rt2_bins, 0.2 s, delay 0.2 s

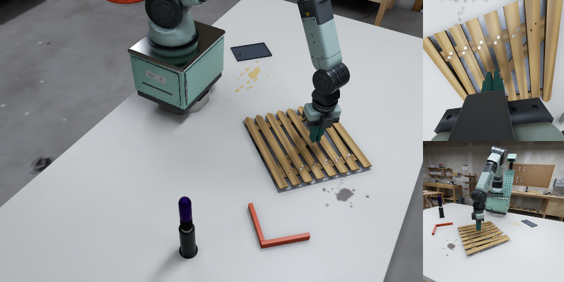R 498 -12 71, -1 0 -100, -75 -66 0, 5. Camera 680 -920 958, -36 59 -72, 85 52 0

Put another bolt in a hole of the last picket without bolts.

0 125 96 125 128 128 134 241
